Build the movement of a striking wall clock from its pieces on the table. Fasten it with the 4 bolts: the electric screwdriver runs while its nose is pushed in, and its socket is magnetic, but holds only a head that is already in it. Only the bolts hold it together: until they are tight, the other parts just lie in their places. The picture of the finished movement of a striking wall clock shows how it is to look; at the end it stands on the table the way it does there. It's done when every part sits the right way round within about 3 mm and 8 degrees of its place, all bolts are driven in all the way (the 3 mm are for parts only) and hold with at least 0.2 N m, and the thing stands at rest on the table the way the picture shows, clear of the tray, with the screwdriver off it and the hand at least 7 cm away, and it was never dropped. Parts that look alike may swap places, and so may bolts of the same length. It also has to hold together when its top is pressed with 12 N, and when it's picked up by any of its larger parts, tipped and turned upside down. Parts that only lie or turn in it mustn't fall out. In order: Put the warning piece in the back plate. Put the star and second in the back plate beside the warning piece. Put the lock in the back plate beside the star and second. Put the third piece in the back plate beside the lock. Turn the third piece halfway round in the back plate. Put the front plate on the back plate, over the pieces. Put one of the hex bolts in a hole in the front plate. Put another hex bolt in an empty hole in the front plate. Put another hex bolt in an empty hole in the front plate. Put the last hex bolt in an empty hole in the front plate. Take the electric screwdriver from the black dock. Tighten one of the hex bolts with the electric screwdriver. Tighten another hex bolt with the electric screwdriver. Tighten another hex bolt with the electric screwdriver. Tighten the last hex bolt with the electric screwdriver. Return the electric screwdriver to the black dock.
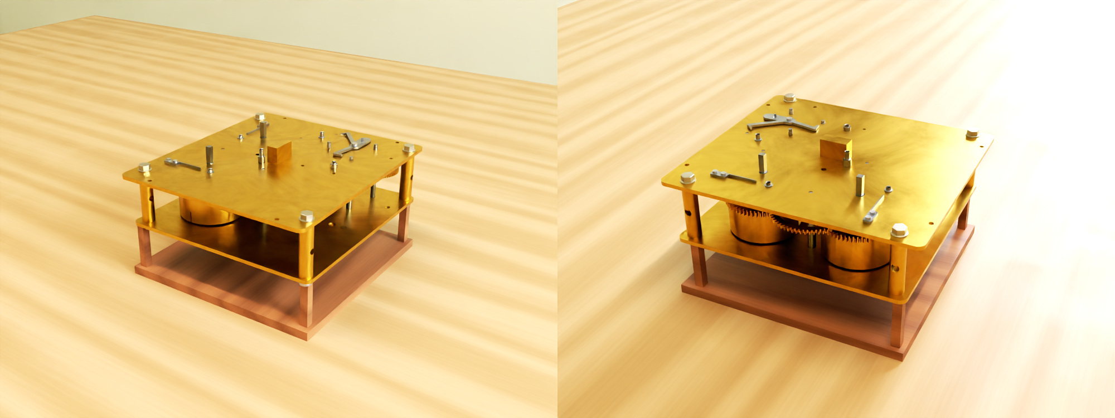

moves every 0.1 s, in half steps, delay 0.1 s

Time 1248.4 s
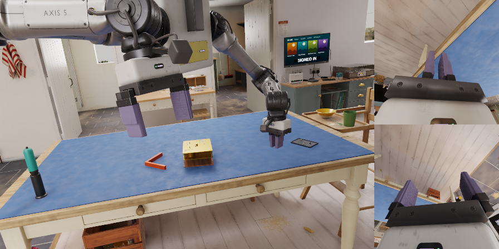C517 R487532354511599488431499427094e402479378 L581605492499600500435500576013e590549574

L558510561500464500500
L557510562500464500500
L557510562500464500500
L558508561500464500500
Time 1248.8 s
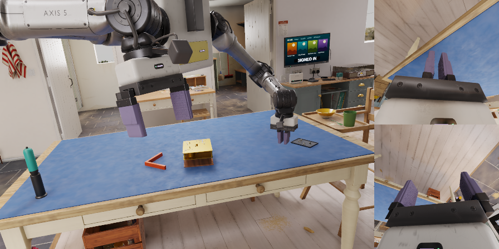C517 R487532354511599488431499427094e402479378 L591606504499600499419500559013e590544584

L556508560500464500500
L556508560500464500500
L558508561500464500500
L561508560500464500500
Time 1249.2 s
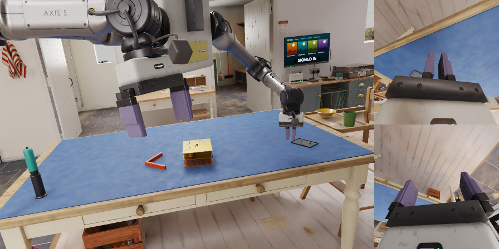C517 R487532354511599488431499427094e402479378 L604608517499600499406500535013e589538593

L560510562501464498500
L558510561501464498500
L558510561500464500500
L558510564500464500500
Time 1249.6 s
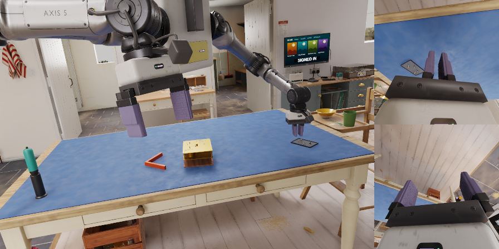C517 R487532354511599488431499427094e402479378 L616610530500600499400500508013e588533600

L557510562500464500500
L557510562500464500500
L557510562500464500500
L557508562501464498500
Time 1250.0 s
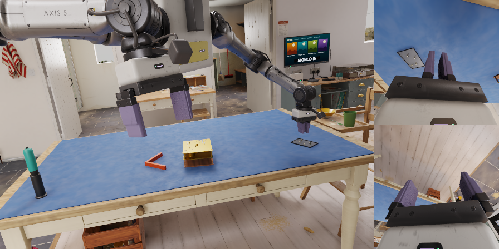C517 R487532354511599488431499427094e402479378 L629612543500600499402499481013e588529603

L557506562501464498500
L560506562500464500500
L558508561500466500500
L556510557501466498500
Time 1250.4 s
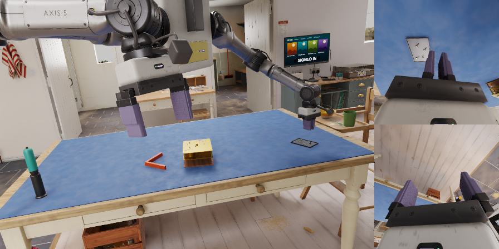C517 R487532354511599488431499427094e402479378 L641614557500600499411500455013e588528604

L544508549501472498500
L533504537500478500500
L519502522500488500500
hold
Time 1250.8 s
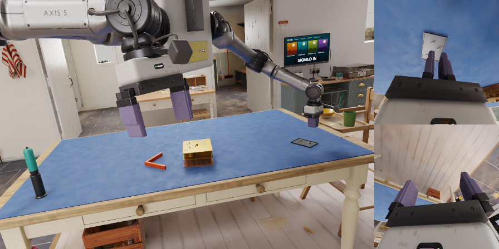C517 R487532354511599488431499427094e402479378 L651616568500600499422500437013e589529602

hold
L500500500
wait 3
L500500500500498500500
hold
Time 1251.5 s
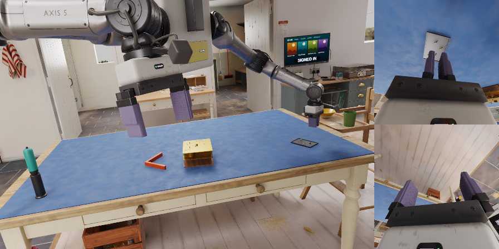C517 R487532354511599488431499427094e402479378 L652616569500600499423500436013e589530602

L500500500500500500500
hold
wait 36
B502502502
B509508510
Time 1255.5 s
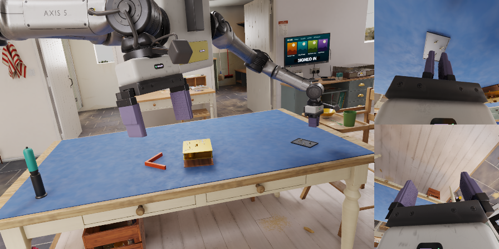C517 R487532354511599488431499427094e402479378 L652616569500600499424500435013e589530602

B519518522
B530528534
B539534542
B543536546
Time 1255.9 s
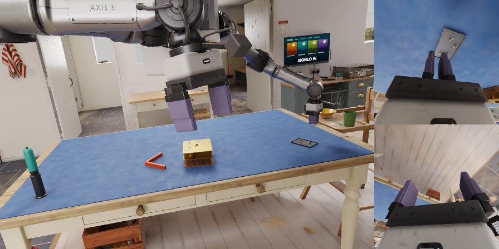C517 R511532357512599489437499422094e419479375 L659616583501600500429500430013e593530609

B544534546
B541529541
B533522532
B522514522
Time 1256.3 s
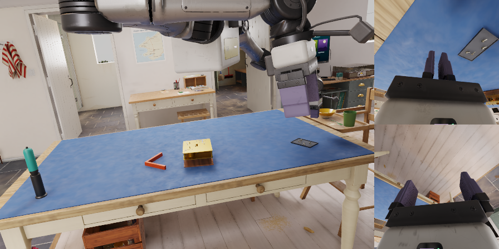C517 R554532363514599490448499415094e461479369 L671616607501600499438500421013e601529625

B509505509
hold
hold
hold
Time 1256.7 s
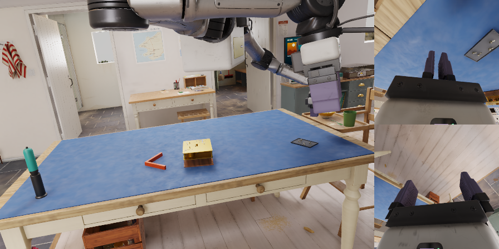C517 R561532365514599491450499414094e473479368 L672616611500600499440500420013e604530629

hold
hold
hold
hold
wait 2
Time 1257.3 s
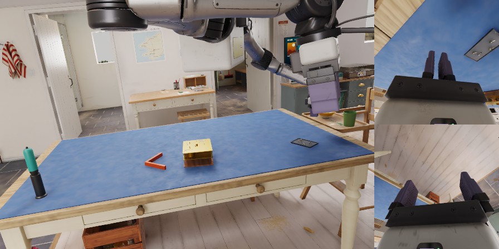C517 R561532365514599491450499414094e473479368 L673616611501600499440500420013e604530629

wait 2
L496502495499492504500
L490504491502482508500
L485504487501474513500
L480504487502468516500
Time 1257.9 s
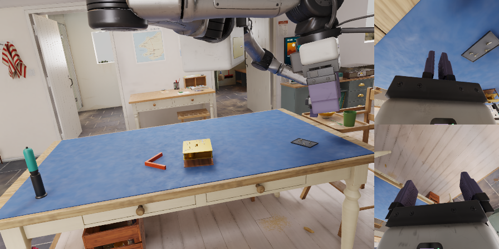C517 R561532365514599491450499414094e473479368 L671616610495600500450497413013e604531628

L480504487503466517500
L480506484503466517500
L480506484503466517500
L481506485502466518500
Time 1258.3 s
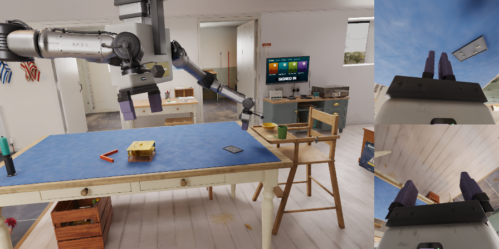C515 R464538415513599490442499418094e377485427 L591624647484599500463494407013e531539672

L481506485502466517500
L482504483503466515500
L480504487505466516500
L481506485503468515500
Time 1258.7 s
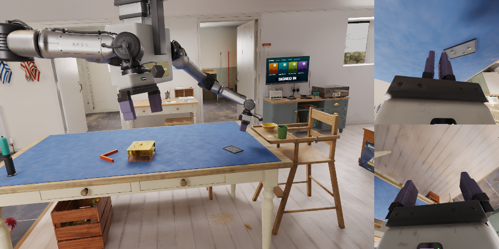C515 R464538415513599490442499418094e377485427 L587625644473596497489494401013e531541669

L481506485503468515500
L480504487504466518500
L479504484504466518500
L480506482503466515500
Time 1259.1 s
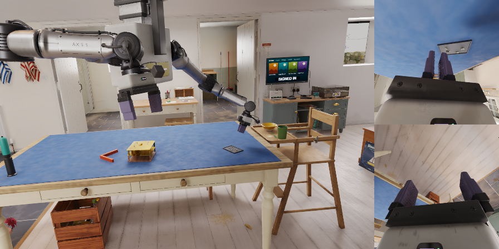C515 R464538415513599490442499418094e377485427 L583626641462592491515496401013e531544666

L480508482498466515500
L480508482495466513500
L481506480491468513500
L480504482489468512500
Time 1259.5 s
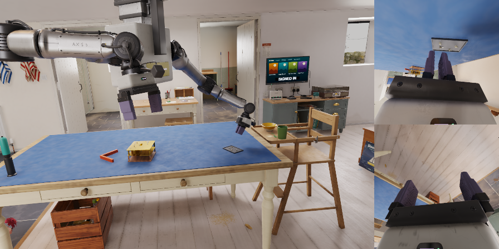C515 R464538415513599490442499418094e377485427 L578627637456587479540498408013e530547665

L483504481489466512500
L485504482489466512500
L486504481487466511500
L485504482488466509500
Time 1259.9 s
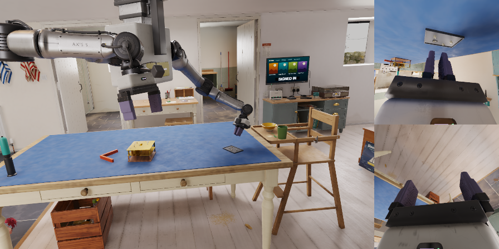C515 R464538415513599490442499418094e377485427 L575628632457580458564494424013e525550666

L485504482488466509500
L487502482487466511500e478506511
L487502482487466511500
L487504486487466511500
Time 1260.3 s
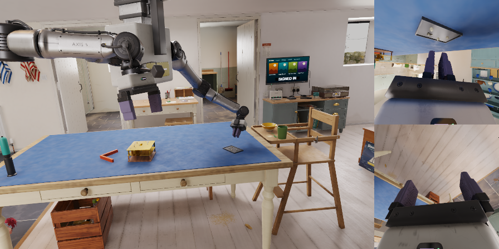C515 R464538415513599490442499418094e377485427 L572629629463573442580494440013e522551667

L487504486487468511500
L490504485487468511500
R501500498 L494504485487466511500
L492506486487466511500
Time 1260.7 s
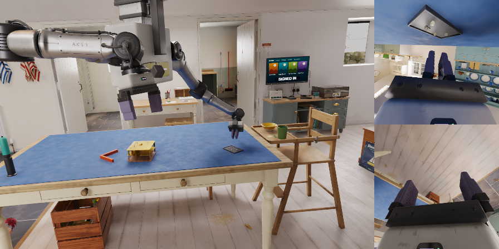C515 R464538415513599490442499418094e377485427 L570630626475563426594497466013e514555669

R500500500 L487514486491474509500
L483522486494482506500
L490526490
L496528495
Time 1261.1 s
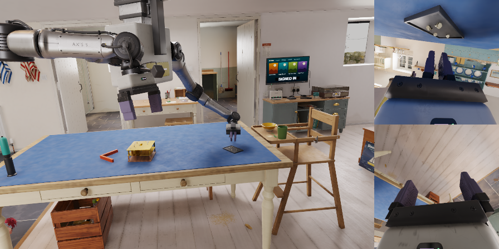C515 R464538415513599490442499418094e377485427 L567633623483558420598500479013e510558669

L501520498
hold
hold
hold
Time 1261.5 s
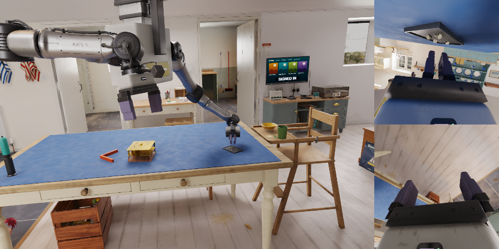C515 R464538415513599490442499418094e377485427 L567636623483558420598500479013e510560666

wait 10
L499500497
L496504491
L492510482500498500500
L490514476
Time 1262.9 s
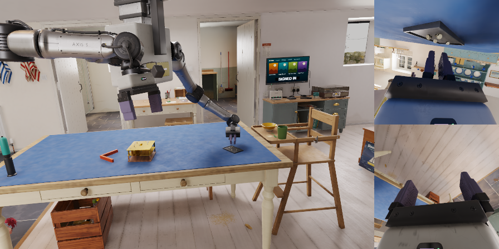C515 R465538415513599490442499418094e377485427 L566637622483558420598500479013e510560665

L491514475
L492512473
L489514474
L491514479
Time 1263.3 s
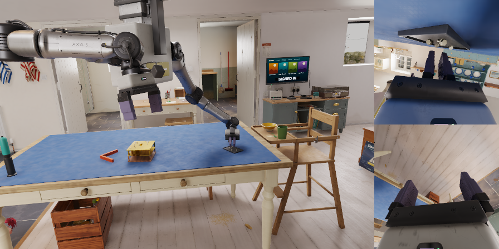C515 R464538415513599490442499418094e377485427 L564640615484558420598500480013e508563662

L494512485500498500500
L497510489
L497510494
L498508495
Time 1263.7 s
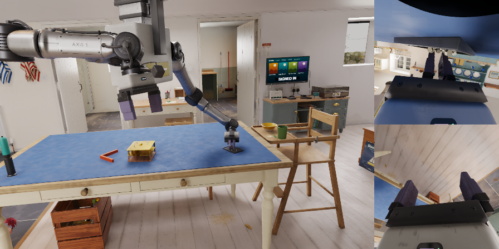C515 R464538415513599490442499418094e377485427 L563643613484558420598500481013e508564661

L500508496
L499506497
L499506497
hold
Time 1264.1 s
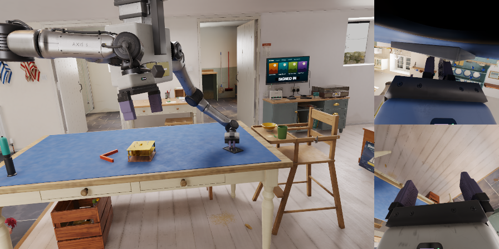C515 R465538415513599490442499418094e377485427 L563644612484558420598500481013e508565659

L497508501
hold
hold
L496508500
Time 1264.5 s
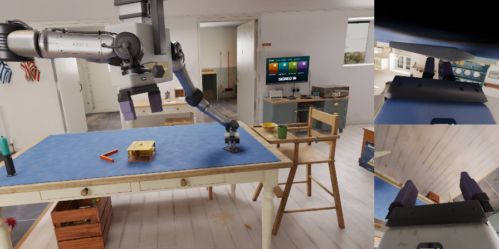C515 R465538415513599490442499418094e377485427 L564644612484557420598500481013e509565659

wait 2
L498502508
L502496517
L508486527
L513480530
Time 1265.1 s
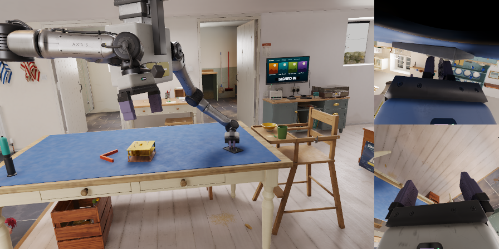C515 R464538415513599490442499418094e377485427 L564643614484558420598500481013e509564661

L513478530
L510480528
L509480525
L507484520
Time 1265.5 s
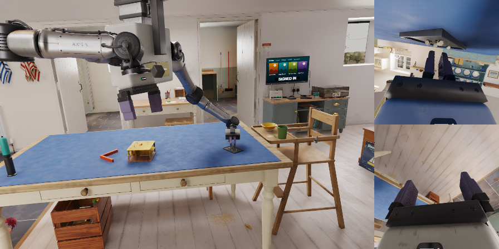C515 R464538415513599490442499418094e377485427 L566639620484558420598500481013e509562663

L505490512
hold
hold
hold
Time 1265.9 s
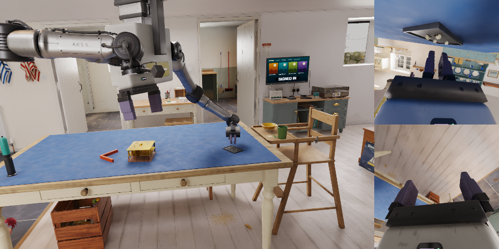C515 R464538415513599490442499418094e377485427 L567637623484558420598500481013e510560665

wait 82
L499500497
L495504488
L489510478500502500500
L486514472
L487512470
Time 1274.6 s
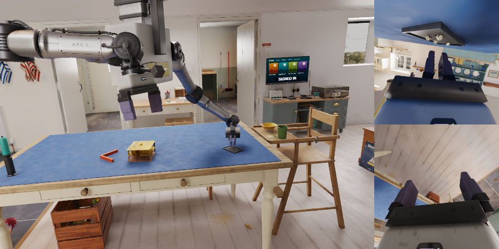C515 R464538415513599490442499418094e377485427 L566638619484558420598500480013e509562664

L486512472e497506494
L487514474
L494512483
L497510489
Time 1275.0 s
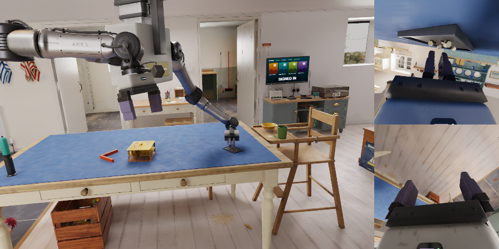C515 R464538415513599490442499418094e377485427 L563641614484558420598500480013e508563662

L498508495
L498510495
L499508497
L501506498
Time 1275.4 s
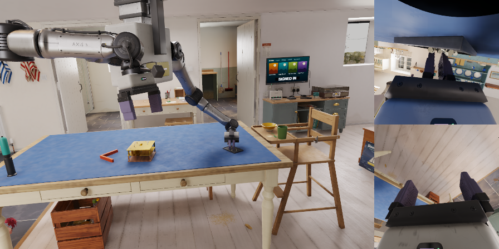C515 R464538415513599490442499418094e377485427 L563643612484558420598500480013e508564661

L502504501
hold
L500502500
hold
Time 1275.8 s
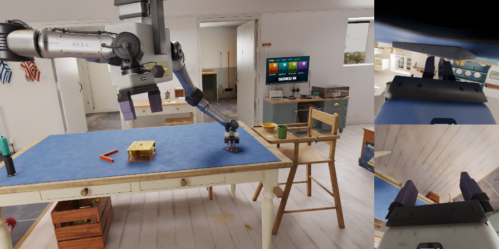C515 R464538415513599490442499418094e377485427 L563644612484558420598500480013e509564660

hold
hold
L499500502500502500488
hold
L500500500500500500500
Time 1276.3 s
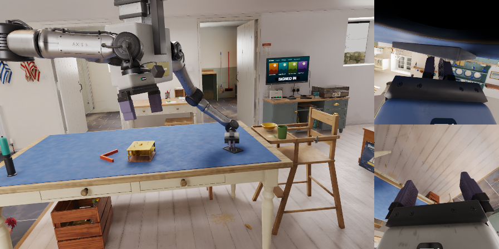C515 R464538415513599490442499418094e377485427 L563644612483558420598500480012e509564660

hold
hold
hold
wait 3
L500490500
